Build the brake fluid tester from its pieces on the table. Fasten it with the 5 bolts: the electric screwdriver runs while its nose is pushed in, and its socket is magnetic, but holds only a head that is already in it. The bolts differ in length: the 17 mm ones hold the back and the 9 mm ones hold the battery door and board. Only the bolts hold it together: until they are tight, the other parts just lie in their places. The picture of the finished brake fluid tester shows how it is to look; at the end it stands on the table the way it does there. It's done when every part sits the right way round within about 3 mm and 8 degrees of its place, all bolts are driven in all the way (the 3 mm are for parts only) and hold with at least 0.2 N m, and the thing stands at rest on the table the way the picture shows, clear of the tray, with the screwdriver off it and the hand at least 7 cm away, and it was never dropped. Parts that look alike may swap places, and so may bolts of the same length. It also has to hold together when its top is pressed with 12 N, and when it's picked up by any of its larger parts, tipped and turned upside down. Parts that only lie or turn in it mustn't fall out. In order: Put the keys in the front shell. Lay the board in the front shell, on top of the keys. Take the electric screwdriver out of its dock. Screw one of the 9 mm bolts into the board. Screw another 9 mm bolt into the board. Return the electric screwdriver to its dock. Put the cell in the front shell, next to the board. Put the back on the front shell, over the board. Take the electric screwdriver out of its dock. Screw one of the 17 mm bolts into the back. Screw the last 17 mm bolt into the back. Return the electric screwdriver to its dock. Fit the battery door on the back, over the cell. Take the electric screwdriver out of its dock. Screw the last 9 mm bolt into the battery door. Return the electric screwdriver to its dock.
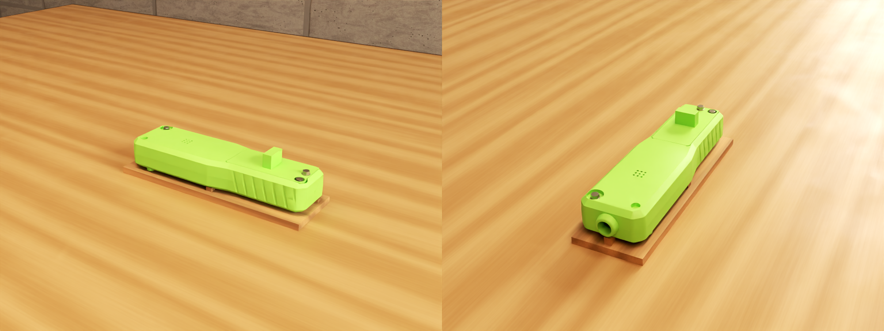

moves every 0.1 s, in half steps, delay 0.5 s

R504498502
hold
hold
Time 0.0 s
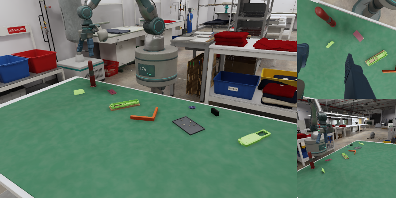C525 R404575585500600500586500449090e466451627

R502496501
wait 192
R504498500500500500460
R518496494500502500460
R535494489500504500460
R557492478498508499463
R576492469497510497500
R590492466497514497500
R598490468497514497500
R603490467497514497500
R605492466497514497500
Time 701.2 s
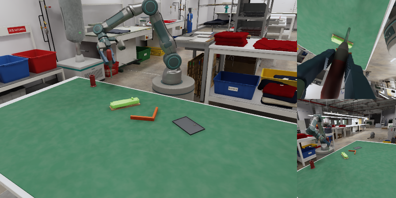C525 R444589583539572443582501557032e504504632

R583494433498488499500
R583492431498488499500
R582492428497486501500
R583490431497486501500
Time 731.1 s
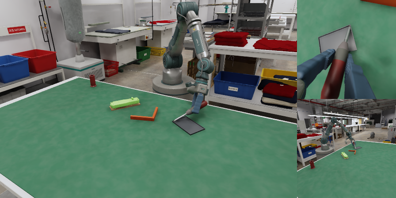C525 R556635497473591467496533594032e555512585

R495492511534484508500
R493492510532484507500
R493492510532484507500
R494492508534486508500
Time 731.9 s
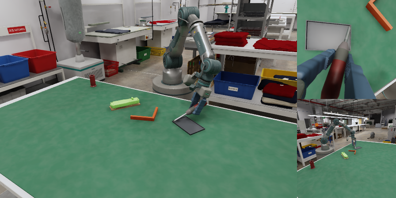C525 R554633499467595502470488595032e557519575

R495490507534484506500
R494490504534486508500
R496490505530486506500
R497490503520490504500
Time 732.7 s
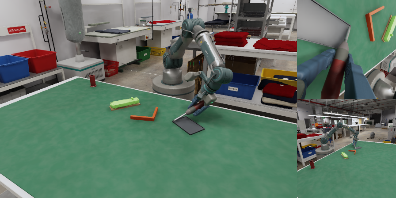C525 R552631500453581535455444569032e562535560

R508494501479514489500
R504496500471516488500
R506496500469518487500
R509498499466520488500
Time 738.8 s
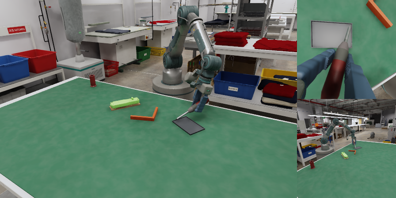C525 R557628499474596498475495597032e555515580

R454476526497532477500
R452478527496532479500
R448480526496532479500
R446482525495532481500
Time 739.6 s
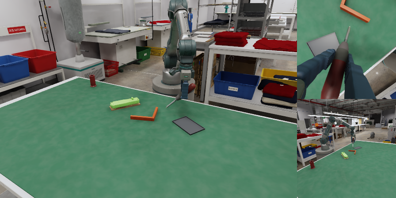C525 R541613506502600503515497599032e540508591

R442482541488532482500
R441484542488532482500
R438484543487532484500
R437486545487532484500
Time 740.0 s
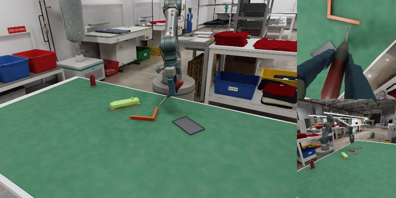C525 R529610512517598496536498593032e534504599

R439484548485532485500
R441482551484532487500
R443484552483534489500
R447488554483534489500
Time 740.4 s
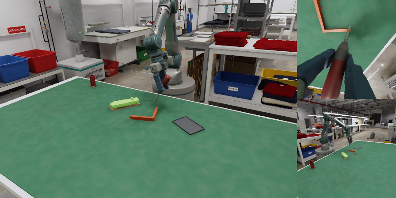C525 R517608519528594482556499583032e530501609

R448490556481532488500
R448488556481530490500
R451490555482530492500
R454494552483528493500
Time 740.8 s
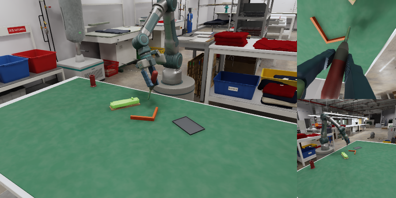C525 R505605529532588465574500568032e530499620

R462496545487524495500
R470496535489518495500
R481496525492512499500
R491496516496508500500
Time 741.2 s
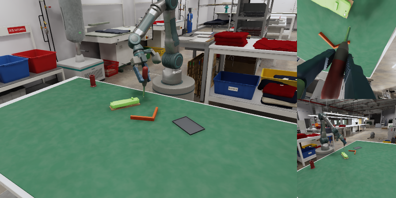C525 R494603540530579446587501549032e532497628

R497496507
hold
R501496503500500500500
hold
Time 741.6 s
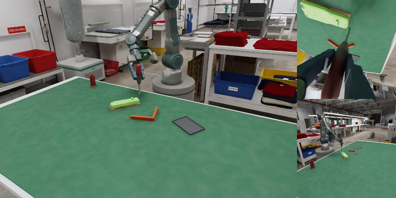C525 R486603548523572435594501535032e533497631

hold
hold
hold
hold
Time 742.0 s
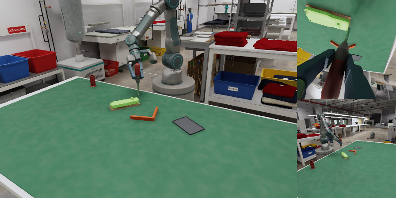C525 R485603549522571433595502533032e533497632

hold
hold
R502498501498500499500
hold
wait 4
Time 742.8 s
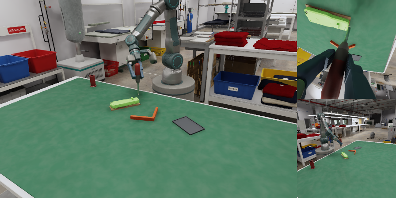C525 R486603549522571433595502533032e533497632

hold
hold
hold
hold
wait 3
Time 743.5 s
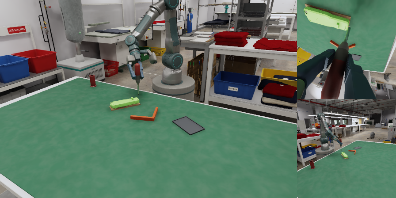C525 R486603549522571433595501533032e533497632

hold
hold
hold
hold
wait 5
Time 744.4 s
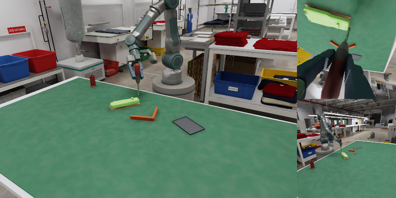C525 R486603549522571433595501533032e533497632

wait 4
R499496497
R494500489
R491502481
R490504476
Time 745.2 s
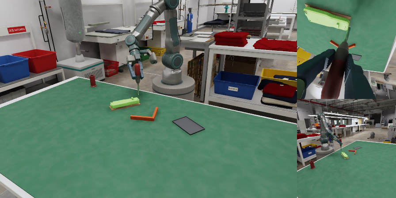C525 R486603549522571433595501533032e533497632

R494504478
R497508486
R500506494
hold
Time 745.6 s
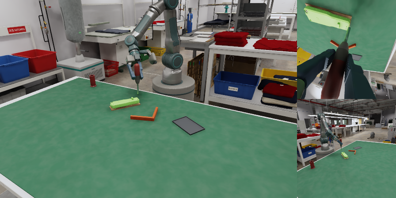C525 R484604547522571433595501533032e531497630

hold
R501496503
hold
hold
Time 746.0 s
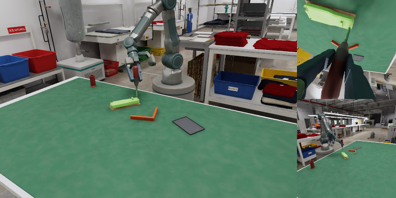C525 R483605544522571433595501533032e528498628

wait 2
R501498503
R501500503
R501502503
R501502503
R499502502
R500502500
R502496501
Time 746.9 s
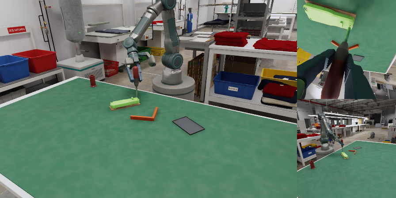C525 R483606544522571433595501533032e528498628

hold
hold
hold
hold
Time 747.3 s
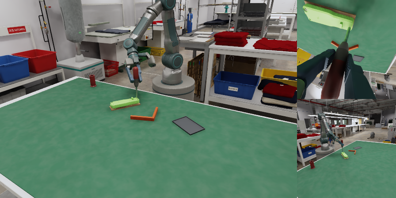C525 R483607544522571433595501533032e527498627

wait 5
R501498503
hold
R500500500
hold
R501500498500500500500
R503498499
R504498500
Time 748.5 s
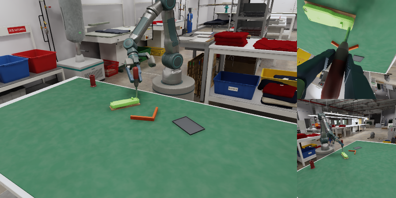C525 R483607544522571433595501533032e527498627

hold
R506498502
R503498503
R500496504
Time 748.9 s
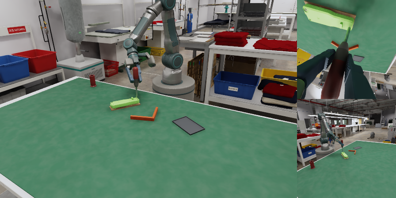C525 R483607544522571433595501532032e527498627

R498496504
R497498501
hold
R500498500
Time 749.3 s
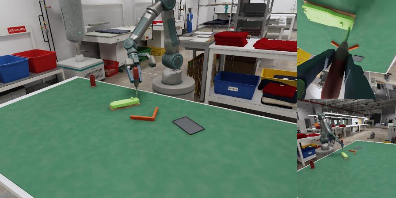C525 R483607544522571433595501533032e527498627

R503498499
hold
R504498502
R503498503
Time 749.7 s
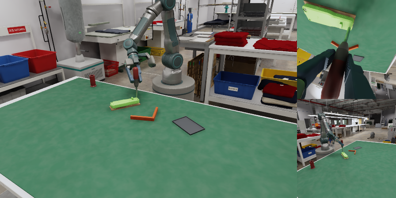C525 R483607544523570433595501533032e526498627

hold
R501498503
hold
hold
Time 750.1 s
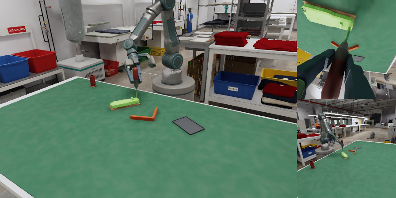C525 R483607543523571433595501533032e527498627

R502498501
hold
hold
hold
hold
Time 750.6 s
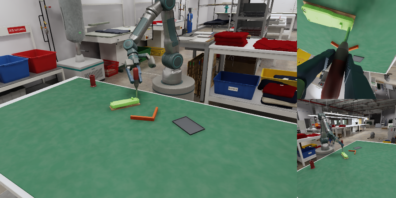C525 R483608544522570433595501533032e526498627

R502500501
R504506502
R504510502
R504512500
R504512500
R506510500
R504512502
R504514502
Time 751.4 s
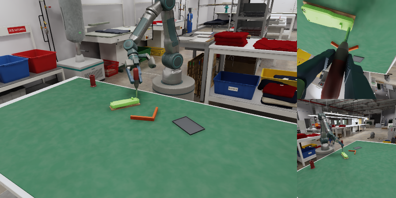C525 R483609544522570432595502532032e526498627

hold
R503516499
hold
hold
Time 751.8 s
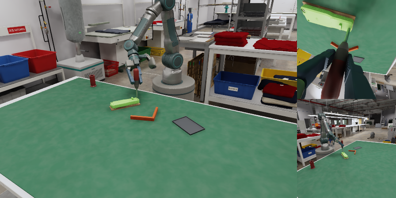C525 R484609544521570432595502532032e526498626

R504516500
hold
hold
hold
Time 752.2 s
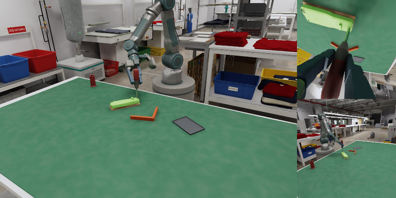C525 R483609544522570432595502532032e526499626

hold
hold
R504516500
hold
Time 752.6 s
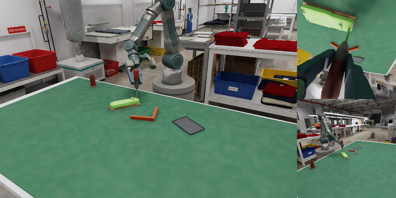C525 R484609544521570432595503532032e526499626

hold
hold
hold
R504516500
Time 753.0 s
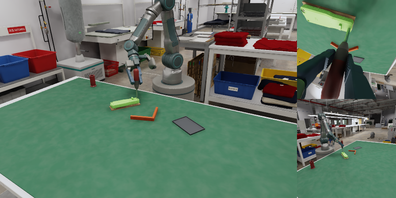C525 R484610544521570432595503532032e526499626

hold
hold
hold
R504516500
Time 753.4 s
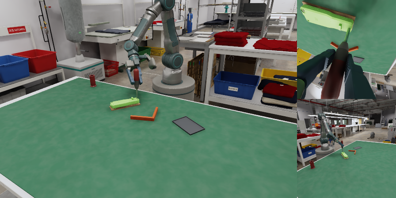C525 R484610544521570432595503532032e526499626

hold
hold
hold
hold
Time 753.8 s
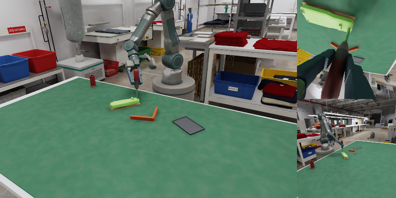C525 R484610544521570432595503532032e526499626

hold
hold
hold
hold
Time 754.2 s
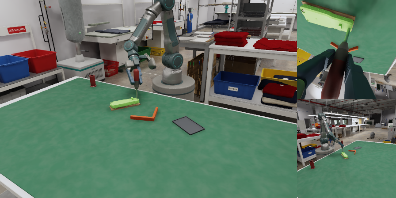C525 R484610544521570432595503533032e525499626

hold
hold
hold
hold
hold
hold
hold
hold
hold
hold
hold
hold
hold
R504516500
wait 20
R503510499
R500498500
R497492501502500496500
R497492501502500496500
R496496500502500496500
R494496500503500493500
R491496496504500491500
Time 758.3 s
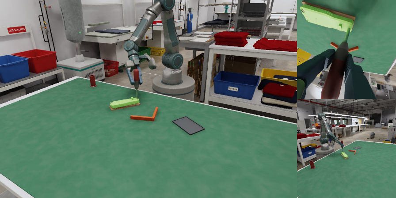C525 R483610544522570433595502533032e525499626

R489498495505500489500
R487498495505502487500
R484498496506502485500
R483498495507500483500
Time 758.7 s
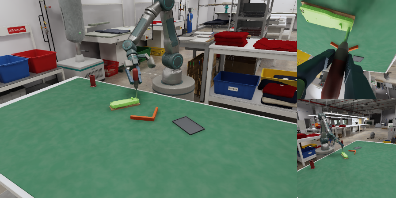C525 R482609543525570434594497533032e524499625

R481498494507500483500
R482498492507502483500
R483498493507502483500
R485498494507500483500
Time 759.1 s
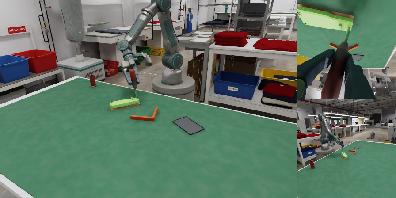C525 R479608542532570437594486532032e518501622

R484500496506500485500
R487500495504502486500
R488500497504502486500
R491498496504500491500
